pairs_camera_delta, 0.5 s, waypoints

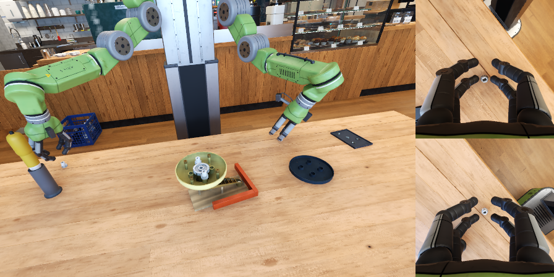R -548 48 701, -18 73 65, 54 -48 69, 23, tips 19 -19 147, 18 19 147, -18 19 146, -18 -19 147. L 273 -24 764, -33 63 70, 53 -49 69, 22, tips 18 19 147, 18 -19 146, -18 -19 146, -18 19 147. Base. Camera 437, -7 -84 -53

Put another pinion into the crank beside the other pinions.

R: position x=-3 y=+6 z=+4 rotation rx=-0.1 ry=-0.8 rz=+0.1 grip=-1 thumb thumb_x=+0 thumb_y=+1 thumb_z=+0 index index_x=+0 index_y=-1 index_z=+0 middle middle_x=+0 middle_y=-1 middle_z=+0 ring ring_x=+0 ring_y=+1 ring_z=+0 | L: position x=+0 y=+0 z=+0 rotation rx=+0.0 ry=-0.1 rz=+0.2 grip=-1 thumb thumb_x=+0 thumb_y=+0 thumb_z=+0 index index_x=+0 index_y=+0 index_z=+0 middle middle_x=+0 middle_y=+0 middle_z=+0 ring ring_x=+0 ring_y=-1 ring_z=+0 | base forward=+0 left=+0 turn_left=+0.0
